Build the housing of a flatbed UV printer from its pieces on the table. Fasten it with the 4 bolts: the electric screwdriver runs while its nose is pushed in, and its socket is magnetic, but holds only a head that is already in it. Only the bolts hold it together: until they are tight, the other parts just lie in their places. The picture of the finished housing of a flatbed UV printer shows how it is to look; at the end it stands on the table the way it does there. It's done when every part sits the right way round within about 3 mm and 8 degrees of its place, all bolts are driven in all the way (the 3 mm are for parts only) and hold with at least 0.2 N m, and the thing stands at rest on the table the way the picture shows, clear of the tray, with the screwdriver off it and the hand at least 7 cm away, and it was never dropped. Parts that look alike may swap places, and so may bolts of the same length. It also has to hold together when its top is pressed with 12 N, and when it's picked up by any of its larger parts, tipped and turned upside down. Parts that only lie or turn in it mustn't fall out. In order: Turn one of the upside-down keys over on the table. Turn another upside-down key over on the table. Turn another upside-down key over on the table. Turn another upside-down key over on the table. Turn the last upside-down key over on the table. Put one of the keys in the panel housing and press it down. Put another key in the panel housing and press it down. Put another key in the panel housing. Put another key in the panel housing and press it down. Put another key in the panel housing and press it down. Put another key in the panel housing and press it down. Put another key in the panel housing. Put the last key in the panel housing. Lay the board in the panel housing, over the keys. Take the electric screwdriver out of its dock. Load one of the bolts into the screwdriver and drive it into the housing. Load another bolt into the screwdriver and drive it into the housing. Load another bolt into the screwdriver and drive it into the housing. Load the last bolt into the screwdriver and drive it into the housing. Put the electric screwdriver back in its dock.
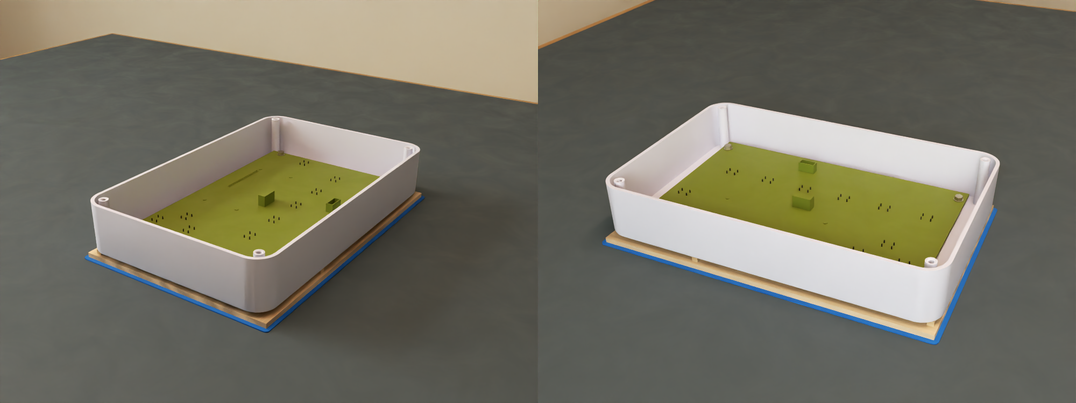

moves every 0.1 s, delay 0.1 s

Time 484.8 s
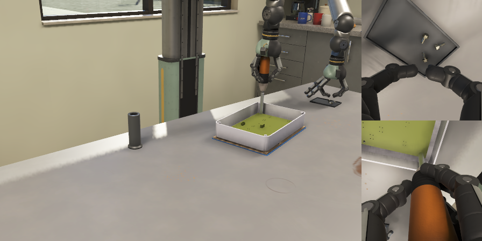C521 R580589593497600504407496536030t500480644i523508647m500528646r477506647e534474553 L666622642500600500599500487009t500514629i523397629m500488631r477399631e660493691

hold
hold
hold
hold
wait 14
R498501500
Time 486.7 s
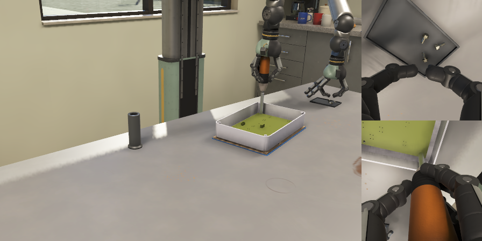C521 R580589593497600504407496536030t500480644i523508647m500528646r477506647e534474553 L666622642500600500599500487009t500514629i523397629m500488631r477399631e660493691

R498498500
R498496500i500487494
R498496500
R498495500
R498492500
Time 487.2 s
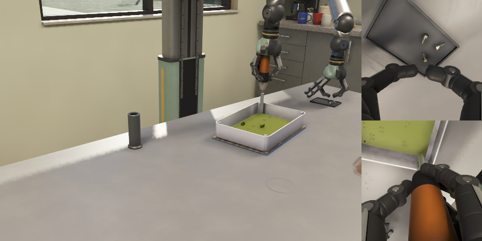C521 R580587593497600504407496536030t500480644i523508647m500527646r477506647e533474553 L666623642500600500599500487009t500514629i523397629m500488631r477399631e660493691

R498485501
R498478501
R500471502
R501464503
R507462507e504475505
